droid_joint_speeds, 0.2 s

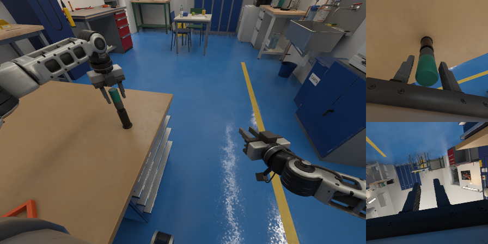R joints 54 56 -89 123 -20 -46 -90, 489 -127 138, 87 37 -32, -39 92 0, 28. L joints 78 55 -71 70 80 -96 66, 519 407 173, 0 0 -100, 79 -61 1, 52. Torso joints 393. Base. Head 14 45. Camera 119 19 509, 69 17 -71, 24 -97 0

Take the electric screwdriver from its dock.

[0.02, 0.00, 0.00, 0.01, 0.02, -0.01, -0.01, 0.75, -0.10, -0.03, -0.03, -0.07, -0.03, 0.13, -0.04, 0.53, -0.006, 0.000, 0.000, 0.00, 0.00, 0.00]
